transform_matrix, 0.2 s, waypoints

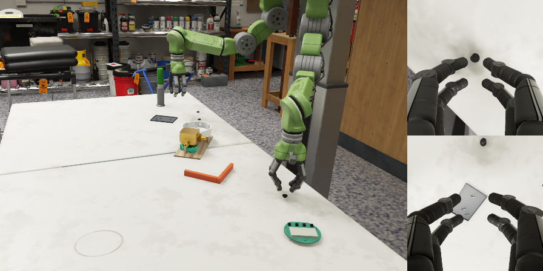R 438 -290 900, 0 0 -100, 0 100 0, 39, tips 18 -28 146, 18 27 146, -18 27 146, -18 -27 146. L 328 481 795, 1 0 -100, 87 -50 1, 21, tips 18 19 147, 18 -19 147, -18 -19 147, -18 19 146. Base. Camera 953 1339 1355, -35 -86 -37, -93 36 3
right matrix: -1.000 -0.001 -0.003 0.438 -0.001 1.000 0.000 -0.290 0.003 0.000 -1.000 0.900; gripper: 0.039; thumb: 0.018 -0.028 0.146; index: 0.018 0.027 0.146; middle: -0.018 0.027 0.146; ring: -0.018 -0.027 0.146
left matrix: 0.502 0.865 0.005 0.328 0.865 -0.502 -0.004 0.481 -0.001 0.006 -1.000 0.795; gripper: 0.021; thumb: 0.018 0.019 0.147; index: 0.018 -0.019 0.147; middle: -0.018 -0.019 0.147; ring: -0.018 0.019 0.146
base: 0.000 0.000 0.000

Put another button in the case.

right matrix: -1.000 -0.001 -0.003 0.438 -0.001 1.000 -0.001 -0.290 0.003 -0.001 -1.000 0.900; index: 0.018 0.028 0.146; middle: -0.018 0.028 0.146; ring: -0.018 -0.028 0.146
left matrix: 0.517 0.856 -0.003 0.326 0.856 -0.517 0.006 0.481 0.004 -0.006 -1.000 0.787; gripper: 0.022; thumb: 0.018 0.018 0.146; middle: -0.018 -0.018 0.147; ring: -0.018 0.019 0.147
